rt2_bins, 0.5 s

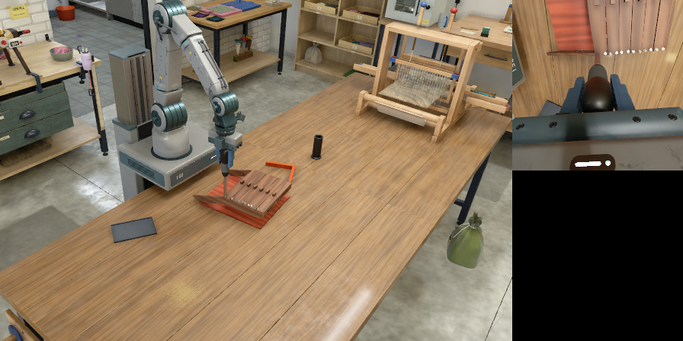R 377 -35 990, 0 0 -100, 99 14 0, 34. Base. Camera 1274 -1060 1863, -50 67 -55, 78 62 4

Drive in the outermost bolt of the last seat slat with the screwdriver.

0 128 129 126 128 128 128 199 128 128 128
